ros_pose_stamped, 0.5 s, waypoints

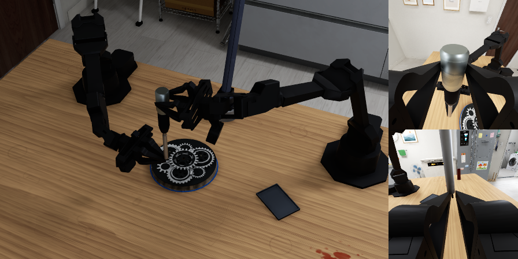R 457 -1 198, 7 99 -10, 100 -7 0, 7. L 455 9 404, 7 -98 -19, -100 -8 0, 34. Camera 1323 502 1231, -66 -31 -68, -41 91 -1
right_pose: {position: {x: 0.4572, y: -0.0012, z: 0.1981}, orientation: {x: -0.544, y: -0.506, z: -0.488, w: 0.458}}
right_gripper: {position: 0.0070}
left_pose: {position: {x: 0.4546, y: 0.0092, z: 0.4045}, orientation: {x: 0.566, y: -0.526, z: 0.466, w: 0.431}}
left_gripper: {position: 0.0345}

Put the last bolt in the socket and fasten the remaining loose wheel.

right_pose: {position: {x: 0.4563, y: 0.0006, z: 0.1981}, orientation: {x: -0.544, y: -0.506, z: -0.488, w: 0.458}}
right_gripper: {position: 0.0035}
left_pose: {position: {x: 0.4545, y: 0.0093, z: 0.4050}, orientation: {x: 0.567, y: -0.526, z: 0.464, w: 0.432}}
left_gripper: {position: 0.0245}
